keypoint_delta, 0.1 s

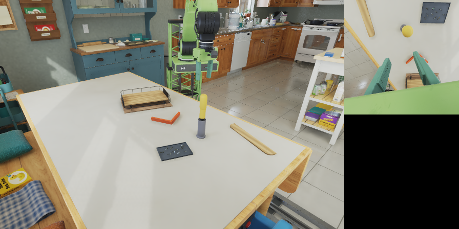R 147 308 957, -1 100 0, -84 -1 -55, 56. Base. Camera 600, 0 47 89, 100 1 0

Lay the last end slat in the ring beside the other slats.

R500500500501500500501500500 B485490529
